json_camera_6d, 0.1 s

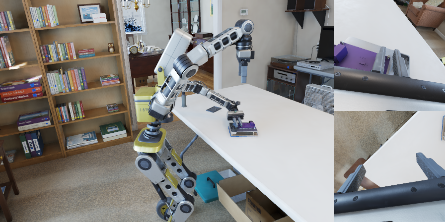R 334 -154 1139, 7 92 37, 16 -38 91, 110. L 483 93 1720, 6 63 -77, -100 8 -2, 17. Base. Camera 1580, -8 -93 -37
{"right": {"position": [0.334, -0.154, 1.139], "rotation": [-0.984, 0.007, 0.179, 0.162, -0.381, 0.910], "gripper": 0.110}, "left": {"position": [0.483, 0.093, 1.720], "rotation": [-0.049, -0.771, -0.635, -0.997, 0.077, -0.016], "gripper": 0.017}, "base": [0.000, 0.000, 0.000]}

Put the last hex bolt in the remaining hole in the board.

{"right": {"position": [0.335, -0.154, 1.140], "rotation": [-0.984, 0.007, 0.179, 0.162, -0.381, 0.910], "gripper": 0.110}, "left": {"position": [0.482, 0.084, 1.718], "rotation": [-0.050, -0.771, -0.634, -0.997, 0.078, -0.016], "gripper": 0.017}, "base": [0.000, 0.000, 0.000]}
